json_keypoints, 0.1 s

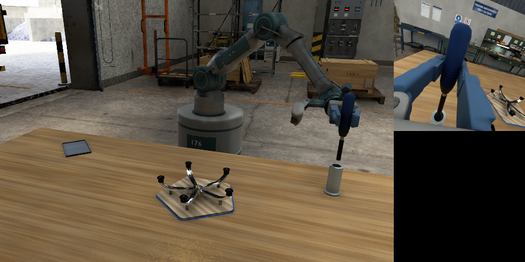R 571 539 1002, 100 -1 0, -1 -100 0, 28. Base. Camera 1503 407 1265, -90 -28 -34, -31 95 1
{"arm": {"points": [450.5, 540.2, 1001.9, 570.7, 563.2, 1001.9, 570.3, 515.3, 1001.8]}, "base": [0.0, 0.0, 0.000]}

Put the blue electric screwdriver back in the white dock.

{"arm": {"points": [450.2, 538.8, 998.2, 570.3, 547.8, 998.2, 570.1, 527.8, 998.1]}, "base": [-0.1, 0.0, 0.000]}
